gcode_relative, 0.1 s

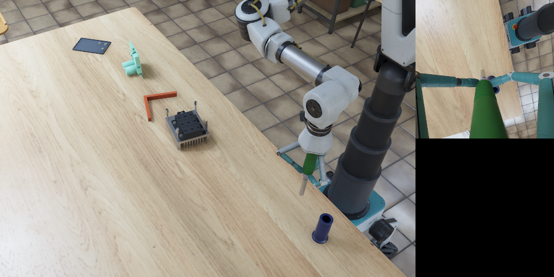R 444 104 192, -5 0 -100, -67 74 3, 20, tips 0 -17 165, 14 8 165, -14 8 165. Base. Camera 1101 589 1141, -39 -58 -72, -84 54 1

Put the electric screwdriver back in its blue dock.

G91 G1 X-2.8 Y18.9 Z0.3 A0.0 B0.0 C0.0 S5.1
